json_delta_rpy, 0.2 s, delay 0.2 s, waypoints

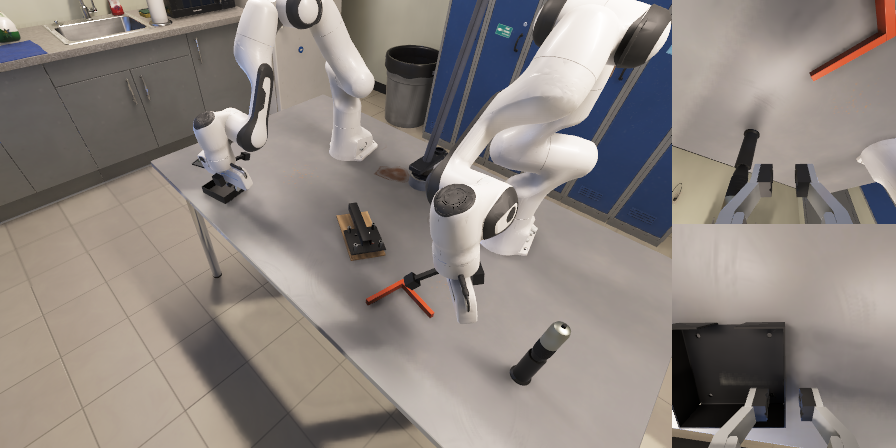R 577 -419 55, -17 -4 -98, -21 98 0, 26. L 501 420 189, -19 19 -96, -71 -71 0, 19. Camera 1023 556 841, -51 -51 -69, -72 69 2

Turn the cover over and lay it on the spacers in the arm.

{"right": {"position": {"x": -2.9, "y": -0.2, "z": -28.0}, "rotation": {"roll": 0.1, "pitch": 0.0, "yaw": 0.2}}, "left": {"position": {"x": 0.5, "y": -0.6, "z": -0.7}, "rotation": {"roll": 0.5, "pitch": 0.6, "yaw": 0.0}}}
